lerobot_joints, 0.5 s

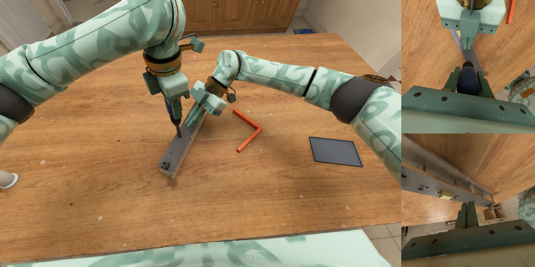R joints 82 22 -86 74 -85 82 76, 495 0 79, -36 61 -71, -86 -51 1, 2. L joints 89 17 -71 101 132 -136 66, 464 38 188, 0 -1 -100, -91 -41 0, 37. Torso joints 254. Base. Camera 171 -6 514, 54 -5 -84, -8 -100 0
{"right_j1.pos": 82.1, "right_j2.pos": 22.3, "right_j3.pos": -85.7, "right_j4.pos": 73.9, "right_j5.pos": -85.1, "right_j6.pos": 82.4, "right_j7.pos": 76.3, "right_grip.pos": 1, "left_j1.pos": 89.4, "left_j2.pos": 17.3, "left_j3.pos": -71.4, "left_j4.pos": 101.5, "left_j5.pos": 132.2, "left_j6.pos": -135.6, "left_j7.pos": 66.1, "left_grip.pos": 33, "t1.pos": 253.6, "forward.pos": 0.0, "left.pos": 0.0, "turn_left.pos": 0.0}

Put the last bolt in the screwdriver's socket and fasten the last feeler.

{"right_j1.pos": 80.2, "right_j2.pos": 20.1, "right_j3.pos": -85.7, "right_j4.pos": 70.4, "right_j5.pos": -84.8, "right_j6.pos": 81.2, "right_j7.pos": 74.7, "right_grip.pos": 0, "left_j1.pos": 88.8, "left_j2.pos": 17.3, "left_j3.pos": -71.2, "left_j4.pos": 101.5, "left_j5.pos": 131.5, "left_j6.pos": -135.5, "left_j7.pos": 65.8, "left_grip.pos": 24, "t1.pos": 253.3, "forward.pos": 0.2, "left.pos": -0.2, "turn_left.pos": 0.0}
